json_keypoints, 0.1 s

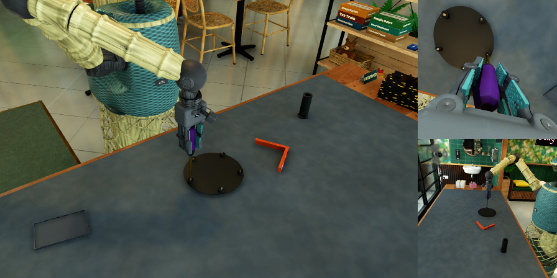R 711 -183 174, -1 0 -100, 10 -100 0, 28. Camera 1401 -633 830, -63 48 -61, 58 81 3
{"arm": {"points": [712.3, -182.6, 294.0, 708.7, -159.2, 173.9, 713.4, -206.6, 174.0]}}

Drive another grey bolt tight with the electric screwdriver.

{"arm": {"points": [714.5, -185.2, 288.6, 711.3, -174.3, 168.7, 713.2, -194.4, 168.5]}}
